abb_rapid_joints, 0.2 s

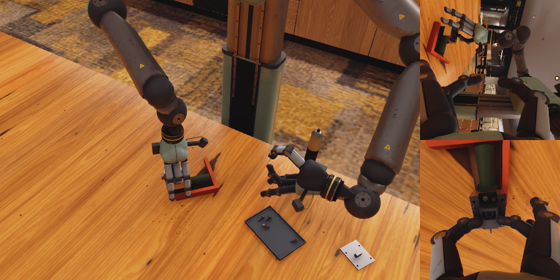R joints 62 -1 -98 66 -70 -25 106, 468 60 829, 5 -1 -100, 66 75 2, 23, tips 0 -22 129, 23 78 145, 0 19 130, -23 78 145. L joints 38 65 -92 69 19 87 -125, 410 319 988, 0 -100 1, 1 1 100, 25, tips 0 22 129, 23 -102 129, 0 -21 131, -23 -99 132. Torso joints 883. Base. Camera 1043 554 1679, -61 -39 -69, -54 84 0
T_ROB_R: MoveAbsJ [62.0,-1.3,-98.3,65.6,-70.3,-25.2,106.3], vmax, fine, tool0;
T_ROB_R: g_MoveTo 23.1;
T_ROB_R: Set_thumb [0.0,-21.8,129.2];
T_ROB_R: Set_index [23.0,78.2,145.1];
T_ROB_R: Set_middle [0.0,19.1,130.1];
T_ROB_R: Set_ring [-23.0,77.8,145.3];
T_ROB_L: MoveAbsJ [38.0,65.3,-92.0,68.5,18.7,86.8,-124.9], vmax, fine, tool0;
T_ROB_L: g_MoveTo 25.3;
T_ROB_L: Set_thumb [0.0,22.3,128.9];
T_ROB_L: Set_index [23.0,-102.5,129.4];
T_ROB_L: Set_middle [0.0,-20.7,130.8];
T_ROB_L: Set_ring [-23.0,-99.2,132.2];
Set_torso [883.3];
Set_base [0.0,0.0,0.0];

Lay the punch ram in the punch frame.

T_ROB_R: MoveAbsJ [61.9,-1.6,-98.4,65.1,-70.0,-25.2,106.0], vmax, fine, tool0;
T_ROB_R: g_MoveTo 8.3;
T_ROB_R: Set_thumb [0.0,-11.4,123.3];
T_ROB_R: Set_index [23.0,77.8,145.2];
T_ROB_R: Set_middle [0.0,2.9,121.7];
T_ROB_R: Set_ring [-23.0,78.0,145.4];
T_ROB_L: MoveAbsJ [37.9,65.3,-91.9,68.5,18.7,86.8,-124.9], vmax, fine, tool0;
T_ROB_L: g_MoveTo 25.0;
T_ROB_L: Set_thumb [0.0,21.9,128.8];
T_ROB_L: Set_index [23.0,-102.4,129.5];
T_ROB_L: Set_middle [0.0,-20.6,130.9];
T_ROB_L: Set_ring [-23.0,-102.5,128.7];
Set_base [0.0,0.2,0.0];
